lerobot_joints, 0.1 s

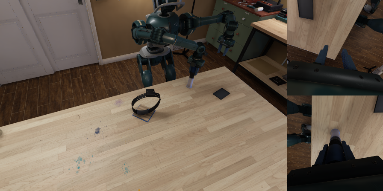R joints 112 -3 -114 82 -64 70 -40, 432 75 905, 0 0 -100, 90 43 1, 38. L joints 119 69 -104 111 -76 98 -38, 399 331 996, 0 0 -100, -98 -17 0, 40. Torso joints 323. Base. Camera 1221 -645 1691, -64 26 -72, 37 93 0
{"right_j1.pos": 111.7, "right_j2.pos": -2.5, "right_j3.pos": -113.7, "right_j4.pos": 81.8, "right_j5.pos": -63.8, "right_j6.pos": 70.2, "right_j7.pos": -40.1, "right_grip.pos": 34, "left_j1.pos": 118.6, "left_j2.pos": 69.4, "left_j3.pos": -103.8, "left_j4.pos": 111.1, "left_j5.pos": -76.1, "left_j6.pos": 98.4, "left_j7.pos": -38.5, "left_grip.pos": 36, "t1.pos": 323.2, "forward.pos": 0.0, "left.pos": 0.0, "turn_left.pos": 0.0}

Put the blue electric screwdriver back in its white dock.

{"right_j1.pos": 111.6, "right_j2.pos": -2.5, "right_j3.pos": -113.7, "right_j4.pos": 81.8, "right_j5.pos": -63.8, "right_j6.pos": 70.2, "right_j7.pos": -40.1, "right_grip.pos": 52, "left_j1.pos": 118.6, "left_j2.pos": 69.5, "left_j3.pos": -103.8, "left_j4.pos": 111.1, "left_j5.pos": -76.1, "left_j6.pos": 98.4, "left_j7.pos": -38.5, "left_grip.pos": 36, "t1.pos": 323.3, "forward.pos": 0.0, "left.pos": -0.2, "turn_left.pos": 0.0}
